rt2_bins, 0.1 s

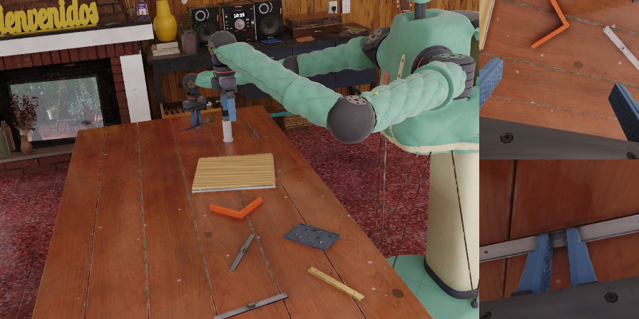R 790 -844 778, 0 0 -100, 89 45 0, 17. L 765 126 1130, 0 0 -100, 0 100 0, 110. Camera 1000 1741 1659, -14 -91 -39, -98 19 -8

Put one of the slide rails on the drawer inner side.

0 128 128 129 128 128 128 233 128 129 127 128 128 131 93
